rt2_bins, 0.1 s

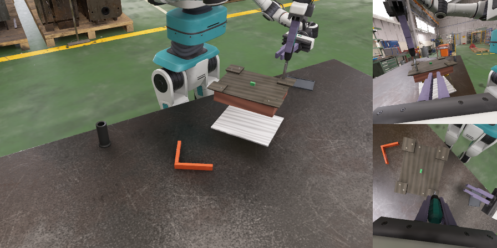R 541 -57 323, -6 -2 -100, -32 95 0, 27. L 449 70 220, -1 -99 -14, -100 1 0, 13. Base. Camera 1045 -1125 802, -56 58 -59, 72 69 0

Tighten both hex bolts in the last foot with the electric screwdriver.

0 128 128 128 128 128 128 255 128 128 128 128 128 128 230 128 128 128
